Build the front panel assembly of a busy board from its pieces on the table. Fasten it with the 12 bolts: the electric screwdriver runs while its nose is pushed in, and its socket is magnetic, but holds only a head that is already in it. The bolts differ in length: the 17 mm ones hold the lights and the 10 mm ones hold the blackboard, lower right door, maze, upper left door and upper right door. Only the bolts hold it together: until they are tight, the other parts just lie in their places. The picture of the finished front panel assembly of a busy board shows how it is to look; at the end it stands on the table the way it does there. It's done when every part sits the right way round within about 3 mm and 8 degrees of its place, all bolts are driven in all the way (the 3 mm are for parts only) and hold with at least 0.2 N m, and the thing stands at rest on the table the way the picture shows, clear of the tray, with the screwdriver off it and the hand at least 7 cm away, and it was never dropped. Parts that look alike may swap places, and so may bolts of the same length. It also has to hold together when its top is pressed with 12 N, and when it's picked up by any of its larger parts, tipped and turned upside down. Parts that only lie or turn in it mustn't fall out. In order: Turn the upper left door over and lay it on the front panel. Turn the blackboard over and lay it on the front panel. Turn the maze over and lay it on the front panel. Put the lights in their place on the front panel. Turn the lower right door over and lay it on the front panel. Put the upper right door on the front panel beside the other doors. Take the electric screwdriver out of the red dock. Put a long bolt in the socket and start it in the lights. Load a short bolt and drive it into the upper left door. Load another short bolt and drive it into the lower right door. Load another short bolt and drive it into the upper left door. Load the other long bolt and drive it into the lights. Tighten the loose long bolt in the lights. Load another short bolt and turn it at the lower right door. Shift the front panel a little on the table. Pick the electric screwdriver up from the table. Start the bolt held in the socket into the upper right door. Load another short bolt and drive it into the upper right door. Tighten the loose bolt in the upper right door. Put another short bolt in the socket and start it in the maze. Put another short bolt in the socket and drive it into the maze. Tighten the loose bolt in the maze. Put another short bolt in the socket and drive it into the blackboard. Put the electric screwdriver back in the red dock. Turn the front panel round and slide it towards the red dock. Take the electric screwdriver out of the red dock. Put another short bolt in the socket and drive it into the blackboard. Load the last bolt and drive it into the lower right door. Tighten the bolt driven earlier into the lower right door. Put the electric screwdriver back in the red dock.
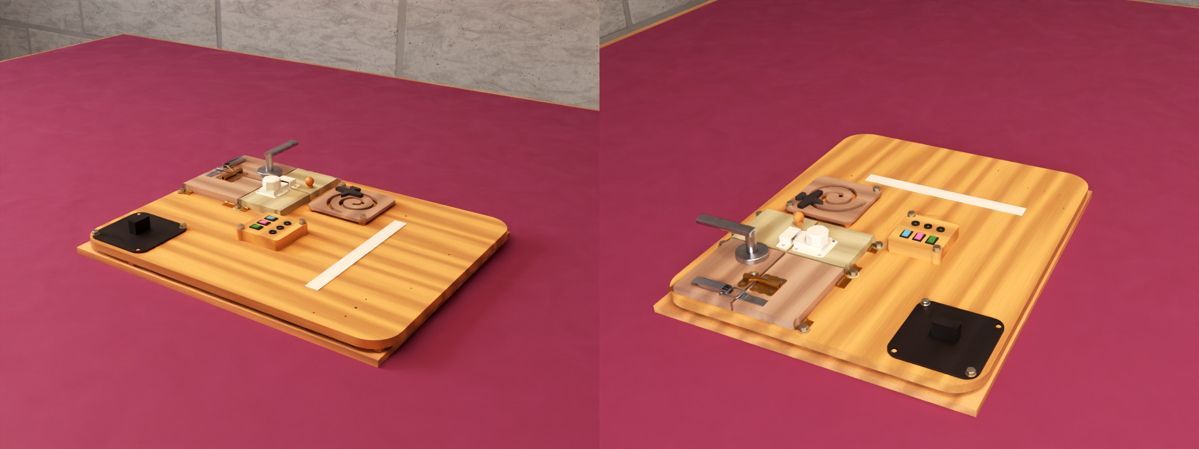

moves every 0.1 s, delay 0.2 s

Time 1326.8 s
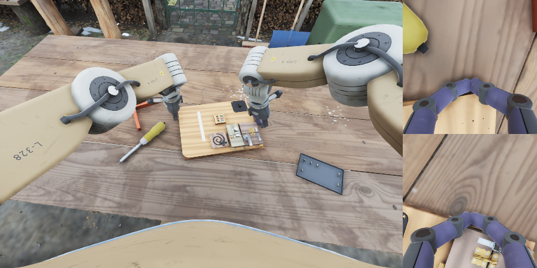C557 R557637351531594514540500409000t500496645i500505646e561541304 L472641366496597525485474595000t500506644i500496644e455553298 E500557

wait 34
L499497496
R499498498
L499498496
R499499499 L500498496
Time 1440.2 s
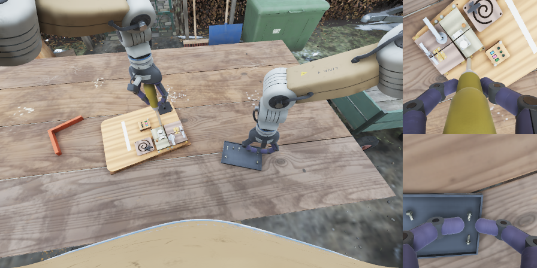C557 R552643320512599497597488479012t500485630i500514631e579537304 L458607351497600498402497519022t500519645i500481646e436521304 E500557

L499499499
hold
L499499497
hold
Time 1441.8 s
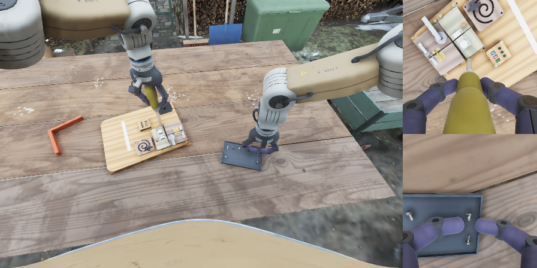C557 R552643320512599497597488479012t500485630i500514631e579537304 L458609352497600498402497519022t500519645i500481646e436523304 E500557

L499499497
L500499497
hold
hold
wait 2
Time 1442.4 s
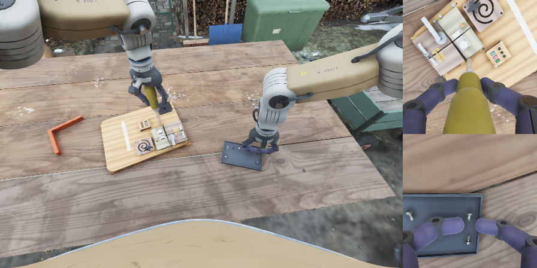C557 R552643320512599497597488479012t500485630i500514631e579537304 L457609352497600498402497519022t500519645i500481646e436523304 E500557

Le507518502
hold
hold
hold
hold
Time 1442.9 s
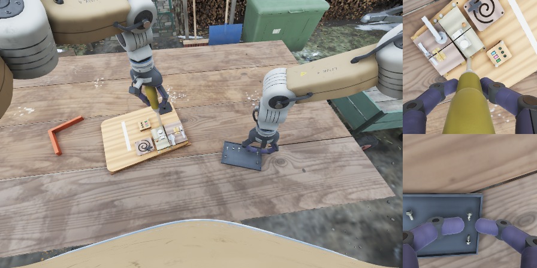C557 R552644320512599497597488479012t500485630i500514631e579537304 L458610352497600498402497519022t500519645i500481646e437527305 E500557

hold
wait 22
L500499496
hold
hold
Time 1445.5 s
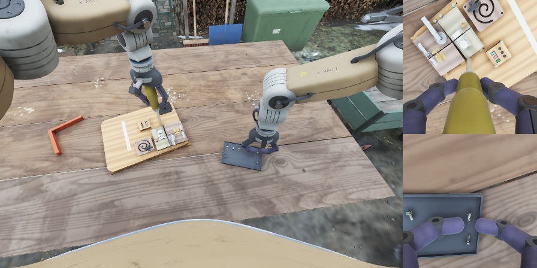C557 R552644320512599497597488479012t500485630i500514631e579537304 L458610352497600498402497519022t500519645i500481646e437527305 E500557

L499499498
hold
L498499497
hold
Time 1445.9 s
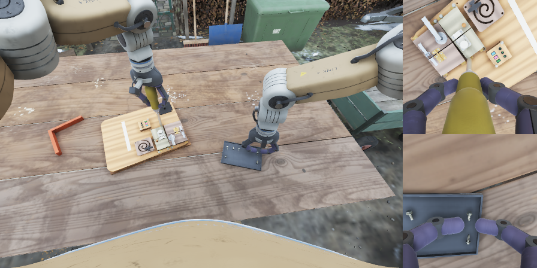C557 R552644320512599497597488479012t500485630i500514631e579537304 L458610351497600498402497519022t500519645i500481646e437527305 E500557

L498499496
L499498496
L500499496
L501499497
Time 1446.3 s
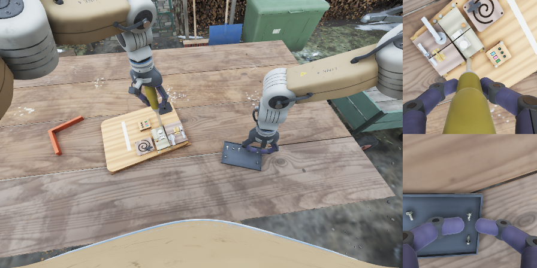C557 R552644320512599497597488479012t500485630i500514631e578537304 L457610351497600498402497519022t500519645i500480646e436527305 E500557

hold
L500498498
hold
L499499498
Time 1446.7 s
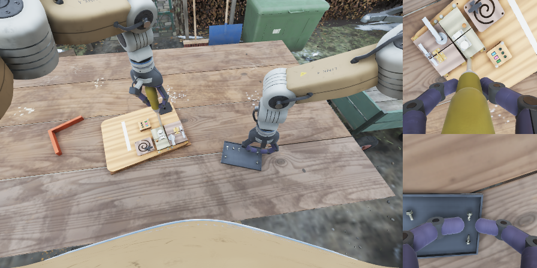C557 R552644320512599497597488479012t500485630i500514631e578537304 L458610351497600498402497519022t500519645i500481646e437527305 E500557

L498499498
hold
L498499497
hold
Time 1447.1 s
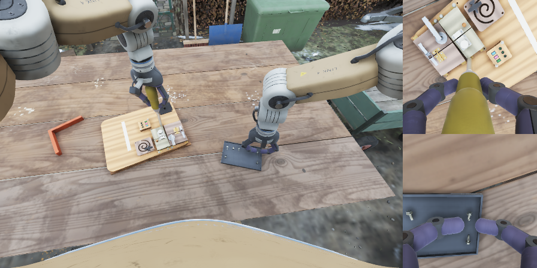C557 R552644320512599497597488479012t500485630i500514631e578537304 L458610352497600498402497519022t500519645i500480646e437527305 E500557

hold
L499498496
hold
hold
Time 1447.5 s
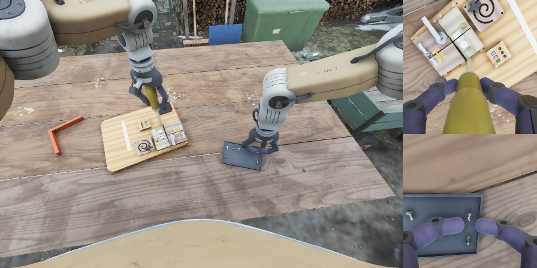C557 R552644320512599497597488479012t500485630i500514631e578537304 L458610352497600498402497519022t500519645i500480646e437527305 E500557

L500498497
hold
Le509513500
hold
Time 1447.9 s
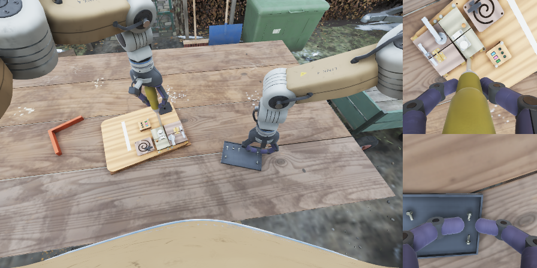C557 R552644320512599497597488479012t500485630i500514631e579537304 L458610351497600498402497519022t500519645i500480646e436527305 E500557

hold
L499499497
hold
L499499497
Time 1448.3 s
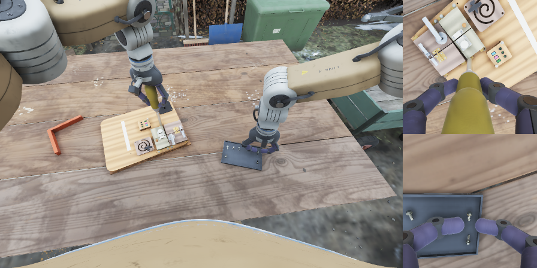C557 R552643320512599497597488479012t500485630i500514631e579536304 L458609351497600498402497519022t500519645i500480646e438529305 E500557

L498499497
hold
L498499496
hold
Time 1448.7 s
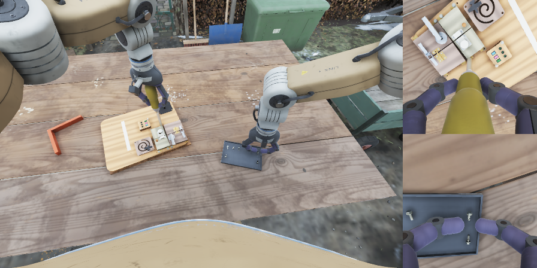C557 R552643320512599497597488479012t500485630i500514631e579536304 L458609352497600498402497519022t500519645i500480646e438529305 E500557

L499499495
L500499496
hold
L501499497
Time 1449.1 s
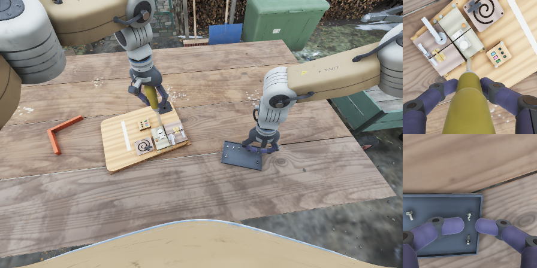C557 R552643320512599497597488479012t500485630i500514631e579536304 L458609351497600498402497519022t500519645i500480646e437529305 E500557

hold
L499499498
hold
hold
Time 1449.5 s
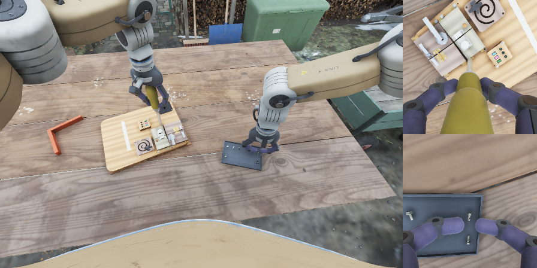C557 R552643320512599497597488479012t500485630i500514631e579536304 L458609351497600498402497519022t500519645i500480646e438529305 E500557

L498499497
hold
L499499496
hold
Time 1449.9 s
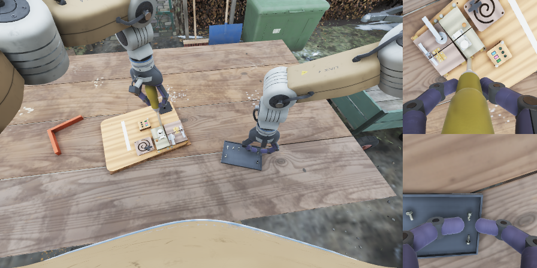C557 R552643320512599497597488479012t500485630i500514631e579536304 L458609352497600498402497519022t500519645i500480646e438529305 E500557

hold
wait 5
L499500497
L499501497
L499502496e502500500
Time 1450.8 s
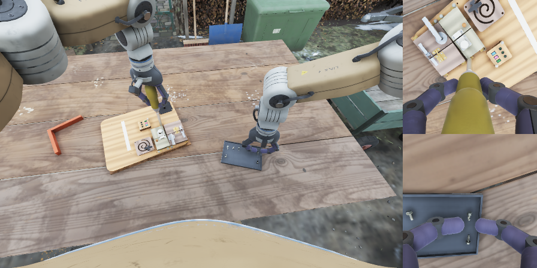C557 R552643320512599497597488479012t500485630i500514631e579536304 L458609351497600498402497519022t500519645i500480646e438529305 E500557

hold
L499502497
L499503497e501501500
L499503497
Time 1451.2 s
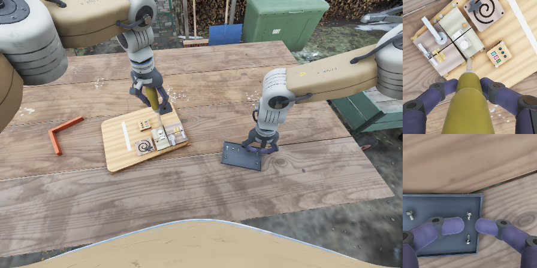C557 R552644320512599497597488479012t500485630i500514631e578537304 L458610352497600499402497519022t500519645i500480646e438530305 E500557

hold
R499498499
hold
hold
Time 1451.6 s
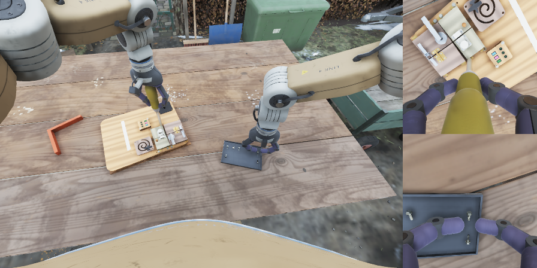C557 R552643320512599497597488479012t500485630i500514631e579536304 L458609352497600499402497519022t500518645i500480646e437528305 E500557

hold
hold
hold
hold
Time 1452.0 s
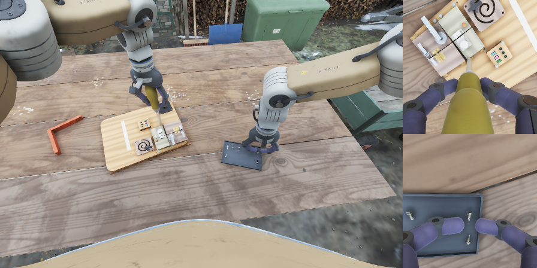C557 R552643320512599497597488479012t500485630i500514631e579536304 L458609352497600499402497519022t500518645i500480646e437528305 E500557

hold
hold
hold
hold
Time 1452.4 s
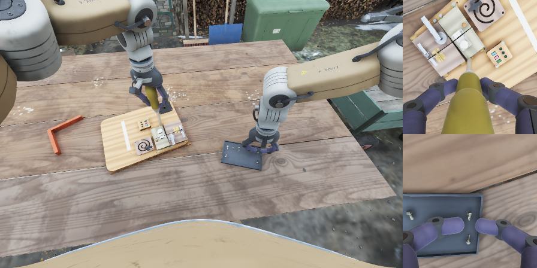C557 R552643320512599497597488479012t500485630i500514631e579536304 L458610352497600499402497519022t500518645i500480646e437528305 E500557

L499500496
L499498496
L499498497e503497499
L499498497
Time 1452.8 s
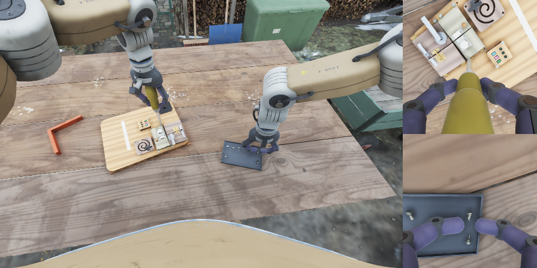C557 R552643320512599497597488479012t500485630i500514631e579536304 L458610352497600499402497519022t500518645i500480646e437528305 E500557

hold
hold
hold
hold
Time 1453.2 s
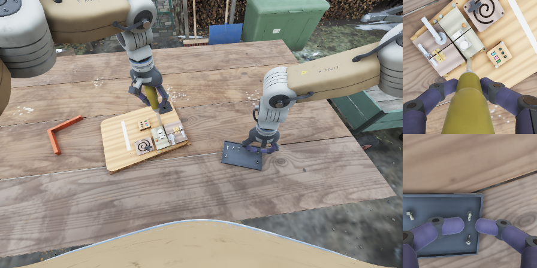C557 R552643320512599497597488479012t500485630i500514631e579536304 L458609351497600498402497519022t500518645i500480646e436526305 E500557

hold
hold
Li500543474
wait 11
Lt500471485
hold
hold
hold
hold
hold
hold
hold
hold
hold
